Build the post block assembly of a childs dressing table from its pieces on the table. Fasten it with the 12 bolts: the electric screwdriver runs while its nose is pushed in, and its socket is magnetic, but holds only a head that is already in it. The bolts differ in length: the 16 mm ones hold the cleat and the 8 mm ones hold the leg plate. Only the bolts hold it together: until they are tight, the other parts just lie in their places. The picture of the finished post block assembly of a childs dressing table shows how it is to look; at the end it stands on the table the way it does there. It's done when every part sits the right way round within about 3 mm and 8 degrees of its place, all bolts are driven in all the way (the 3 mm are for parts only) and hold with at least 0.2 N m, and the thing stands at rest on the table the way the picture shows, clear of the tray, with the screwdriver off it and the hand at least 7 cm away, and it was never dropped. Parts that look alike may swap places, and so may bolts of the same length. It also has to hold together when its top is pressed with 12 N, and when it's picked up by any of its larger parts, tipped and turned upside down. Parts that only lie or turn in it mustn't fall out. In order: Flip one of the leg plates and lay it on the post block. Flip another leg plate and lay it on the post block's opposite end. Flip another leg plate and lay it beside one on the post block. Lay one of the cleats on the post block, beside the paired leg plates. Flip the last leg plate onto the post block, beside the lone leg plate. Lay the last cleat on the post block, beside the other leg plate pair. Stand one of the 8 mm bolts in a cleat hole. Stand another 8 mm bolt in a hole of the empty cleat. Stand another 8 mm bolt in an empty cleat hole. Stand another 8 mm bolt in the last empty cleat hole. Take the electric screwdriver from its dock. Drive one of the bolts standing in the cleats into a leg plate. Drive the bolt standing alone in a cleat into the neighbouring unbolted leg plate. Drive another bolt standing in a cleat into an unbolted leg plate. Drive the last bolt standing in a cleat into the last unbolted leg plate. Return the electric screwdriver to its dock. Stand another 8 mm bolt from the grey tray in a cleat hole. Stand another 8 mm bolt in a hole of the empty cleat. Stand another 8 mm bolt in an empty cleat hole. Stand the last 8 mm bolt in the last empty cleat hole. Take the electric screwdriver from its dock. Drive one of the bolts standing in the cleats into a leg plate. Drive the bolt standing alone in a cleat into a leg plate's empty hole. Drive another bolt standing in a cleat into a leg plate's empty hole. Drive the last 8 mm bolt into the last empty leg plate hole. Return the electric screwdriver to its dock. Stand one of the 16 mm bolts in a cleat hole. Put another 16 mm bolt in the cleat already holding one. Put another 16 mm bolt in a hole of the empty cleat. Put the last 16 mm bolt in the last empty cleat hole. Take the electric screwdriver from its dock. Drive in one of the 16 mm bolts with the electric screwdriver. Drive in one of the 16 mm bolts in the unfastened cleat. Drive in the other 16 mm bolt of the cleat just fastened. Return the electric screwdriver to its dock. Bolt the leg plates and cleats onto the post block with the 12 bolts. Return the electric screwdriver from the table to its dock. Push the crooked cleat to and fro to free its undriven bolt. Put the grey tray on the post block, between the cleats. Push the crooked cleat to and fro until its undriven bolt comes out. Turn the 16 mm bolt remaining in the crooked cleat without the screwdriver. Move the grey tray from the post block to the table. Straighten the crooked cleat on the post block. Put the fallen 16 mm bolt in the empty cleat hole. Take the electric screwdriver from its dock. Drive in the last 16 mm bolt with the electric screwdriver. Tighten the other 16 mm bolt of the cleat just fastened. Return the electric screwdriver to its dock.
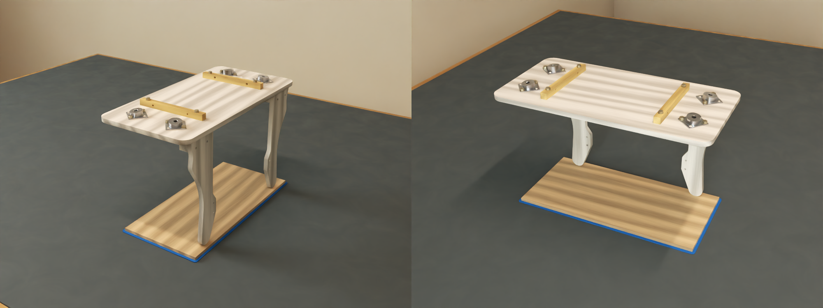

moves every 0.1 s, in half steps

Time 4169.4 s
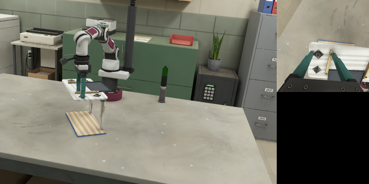C519 R444618574500600501457499590065

R499500498500498500514
R499500498500498500511
hold
hold
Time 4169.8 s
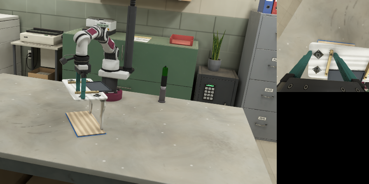C519 R444618574500600501457499590076

hold
R500492500
R500482500
R500476500
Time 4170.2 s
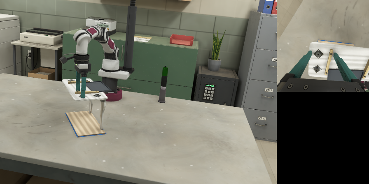C519 R444616574500600501457499590076

R500476500500506500500
R502486499500542500500
R500494500501584502484
R500498500500606500500
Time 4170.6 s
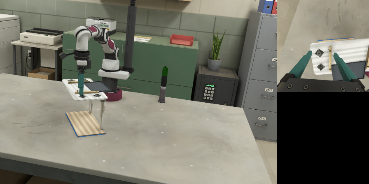C519 R443613574499600501485499599076

R501500502500612500500
R501500502500612500500
R502500503500608500500
R512500526500578500500
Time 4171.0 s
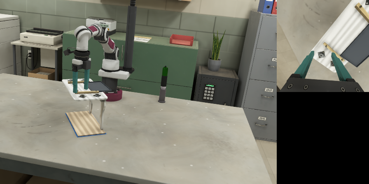C519 R444612575500600500561500579060

R523500555502544499500
R532500576502524499500
R536500585500520500500
R537500587500520500500
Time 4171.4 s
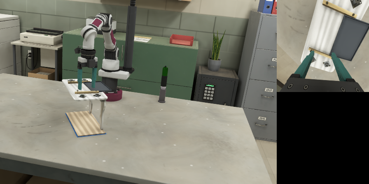C519 R449613589500600500579501562060

R537500587503522500500
R537500587504522499500
R534498587504520499500
R525498561502514499500
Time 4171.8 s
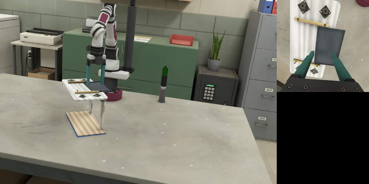C519 R457613607499600499587501549060

R511498529
R502506506
R500516500
R500518500
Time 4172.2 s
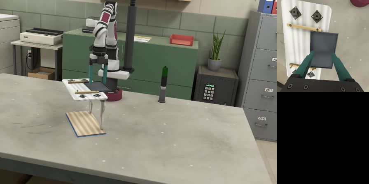C519 R458614610500600500589500546060

R500516500
R499512498
R499510498
hold
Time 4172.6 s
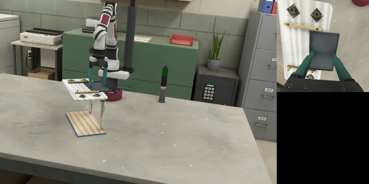C519 R458617610500600500589500546060

hold
hold
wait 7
R498500501
R498500501500500500520
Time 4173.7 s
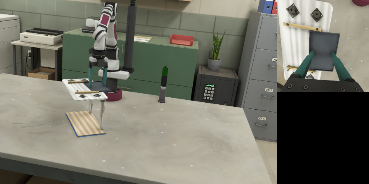C519 R458617610500600500589500546060

hold
hold
hold
hold
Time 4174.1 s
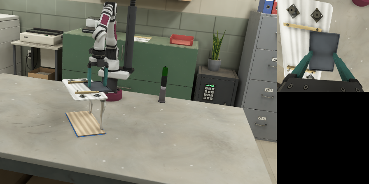C519 R458617610500600500589500546070

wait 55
R499500498
R499500498500498500500
R498500497500496500500
R495498496500494500500
R493498498500492500500
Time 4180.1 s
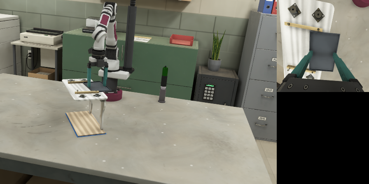C519 R457617610500600500588500548070

R493500498500490500500
R494500499500490500500
hold
hold
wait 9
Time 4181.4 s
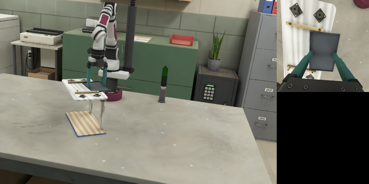C519 R457617610500600500587500550070

hold
R494500499500492500490
hold
hold
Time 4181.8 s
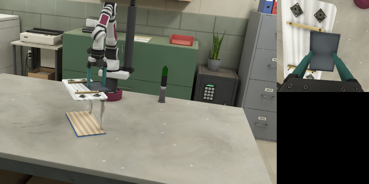C519 R456617610500600500586500551061

R497500500
R500498500
R500490500
R501482502
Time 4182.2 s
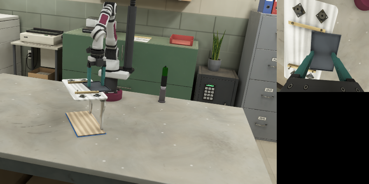C519 R456616610500600500585500553060

R501478502
R502480499500492500500
R500488500500454500500
R500496500500412500460
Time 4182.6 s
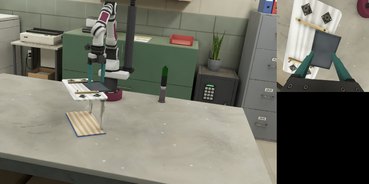C519 R456613610500600500571500570060

R500500500500392500460
R500500500500388500460
R498500501498388501460
R495500494498394501467
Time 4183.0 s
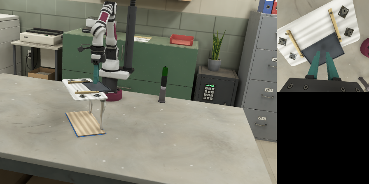C519 R456613610500600500499500600012

R484500465500422500500
R471498434501452502500
R464498422500468500500
R463500420498472501500
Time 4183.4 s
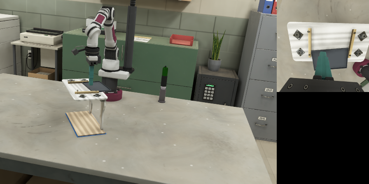C519 R451612597500600502463498593000

R466504421498474501500
R466504421498474501500
R463502420497472500500
R466500423497474500500
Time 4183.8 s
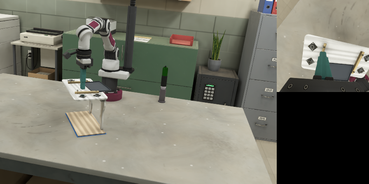C519 R444612580500600502446498584000

R479500451497484500500
R490504480
R497510492
R499518496
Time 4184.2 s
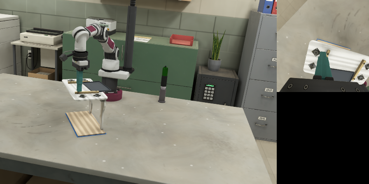C519 R442613576500600501442499581000

R500518497
R500514500
R500510500
R500508500
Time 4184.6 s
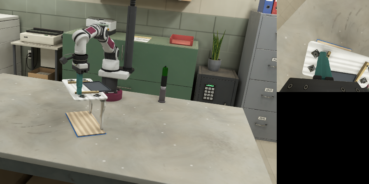C519 R442617576500600501442499581000

R500504500
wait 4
R500502500
hold
hold
R500502500500500500528
hold
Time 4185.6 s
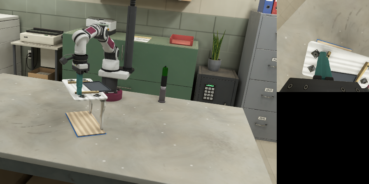C519 R442617576500600501442499581000

R498502501
hold
R500502503501500502500
R502502499
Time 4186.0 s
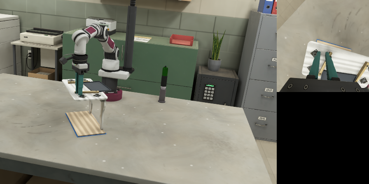C519 R442617576500600501442499582016

hold
hold
hold
hold
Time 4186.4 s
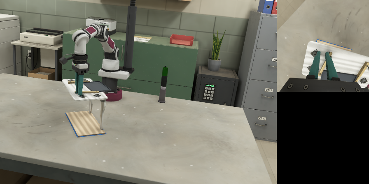C519 R442617576499600501442499582017

hold
hold
hold
hold
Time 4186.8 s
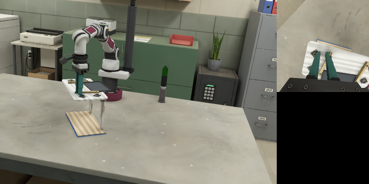C519 R442617576499600501442499582017

hold
hold
hold
hold
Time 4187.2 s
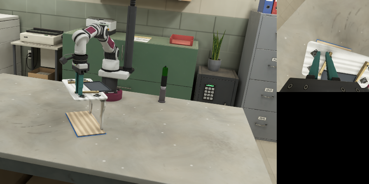C519 R442617576499600501443499582017

hold
hold
hold
hold
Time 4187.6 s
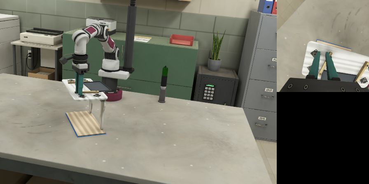C519 R442617576499600501443499582017

hold
hold
hold
hold
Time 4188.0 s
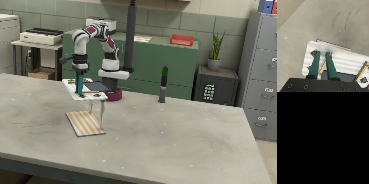C519 R442617576499600501443499582018

hold
hold
hold
hold
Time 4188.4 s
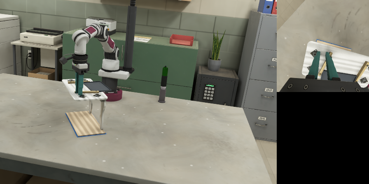C519 R442617576499600501443499582018

hold
hold
hold
hold
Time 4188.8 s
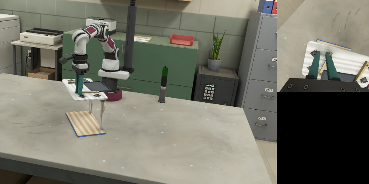C519 R442617576499600501443499582018

hold
hold
hold
hold
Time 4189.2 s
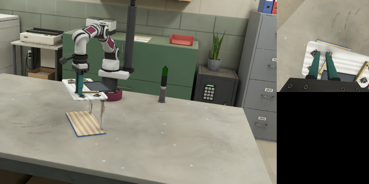C519 R442617576499600501443499582018

hold
hold
hold
hold
hold
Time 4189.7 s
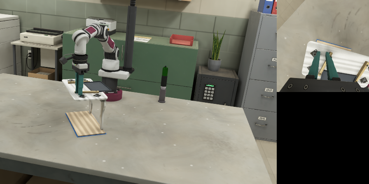C519 R442617576499600501443499582018

hold
hold
hold
hold
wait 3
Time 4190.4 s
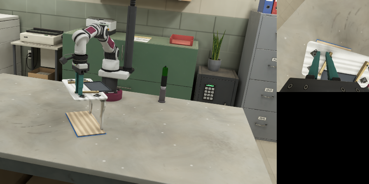C519 R442617576499600501443499582018

hold
R502502499
R500502500
R501502502
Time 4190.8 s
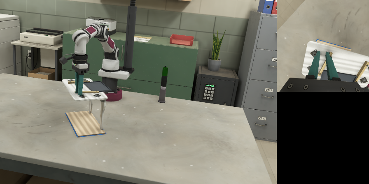C519 R441617576499600501443499582018

hold
R500502503
hold
hold
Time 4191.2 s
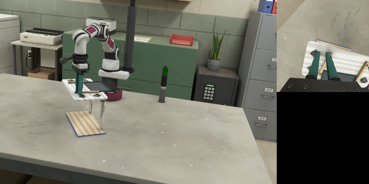C519 R441617576499600501443499582018

hold
hold
hold
hold
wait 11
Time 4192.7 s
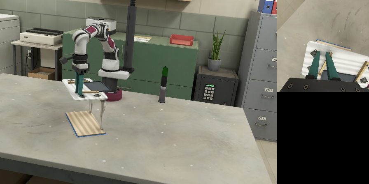C519 R441617576499600501443499582018

hold
hold
hold
hold
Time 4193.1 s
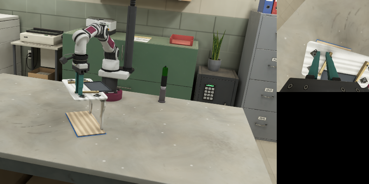C519 R441617576499600501443499582019

hold
hold
hold
hold
